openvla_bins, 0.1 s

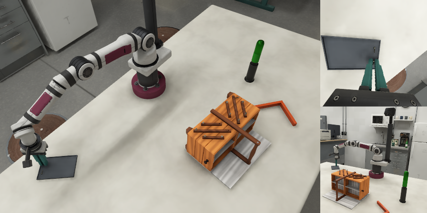R -475 228 1013, -9 63 77, -100 -2 -9, 6. Camera 921, -6 -63 -78

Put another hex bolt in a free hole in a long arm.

129 125 125 128 126 126 16
